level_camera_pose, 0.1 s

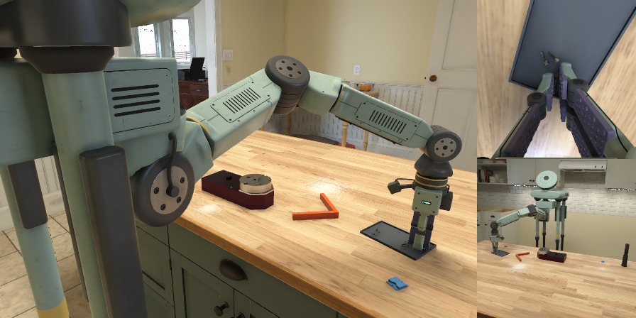R 430 442 681, 0 100 0, 54 0 84, 6. Base. Camera 1222, 0 32 95, 100 1 0
R607610420500600500554500584006 B500500500

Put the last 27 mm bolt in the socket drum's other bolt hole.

R607608421500600500555500583005
